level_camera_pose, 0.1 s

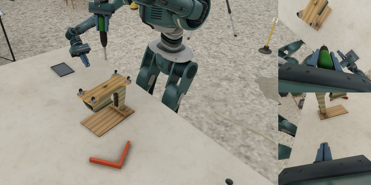R -298 693 1204, 47 63 -62, -76 -8 -65, 2. L -176 439 1107, -4 99 -13, -95 0 31, 34. Base. Camera 800, 0 60 80, 100 0 0
R425673551547563438424492435002 L456610527496599487405500531034 B500500500

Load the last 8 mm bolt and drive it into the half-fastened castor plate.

R437670545552550431422494437000 L456609527496599487405500531000
